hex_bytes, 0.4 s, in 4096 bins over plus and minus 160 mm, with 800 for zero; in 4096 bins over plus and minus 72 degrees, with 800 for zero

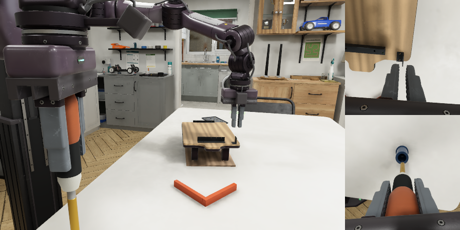R -122 116 273, 0 100 0, -2 0 -100, 35. L 223 239 822, 0 100 0, 100 0 -2, 10. Base. Camera 395, 0 25 97, 100 -1 0

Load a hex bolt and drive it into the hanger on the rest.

7FE7F8741800800800FEE803802802800800800E91800800800
